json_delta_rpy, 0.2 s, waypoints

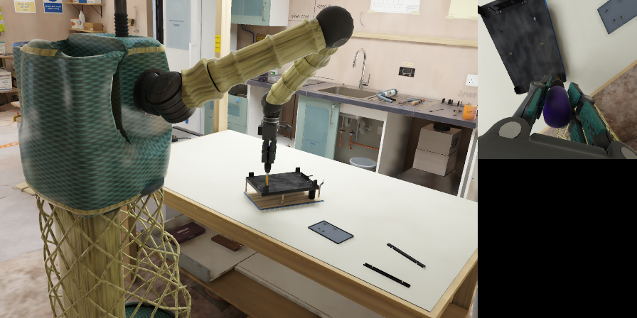R 546 -266 226, 2 1 -100, -89 -46 -2, 32. Base. Camera -808 -1196 800, 73 59 -34, 64 -77 4

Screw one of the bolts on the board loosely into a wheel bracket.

{"arm": {"position": {"x": -0.5, "y": 0.3, "z": 1.6}, "rotation": {"roll": 0.0, "pitch": 0.1, "yaw": -0.1}, "grip": 0.00}}
